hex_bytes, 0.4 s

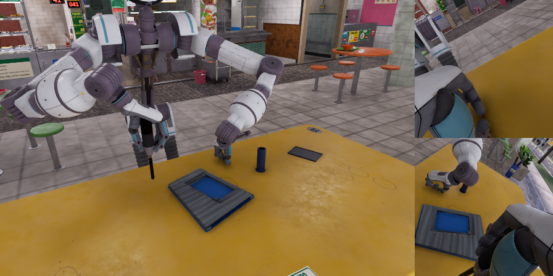R -201 409 848, -3 100 -3, 96 4 27, 23, tips 20 30 153, 32 71 154, 7 75 154. L 66 693 1224, 11 99 7, 43 2 -90, 0, tips 24 -43 133, 27 -73 135, 9 -54 93. Base. Camera 1458, -1 42 91, 100 3 0

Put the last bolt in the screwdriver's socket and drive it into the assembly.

800800800800800800EEB8008008008008008008008008007FC805814800800800FFF800800800800800800800800800800800800
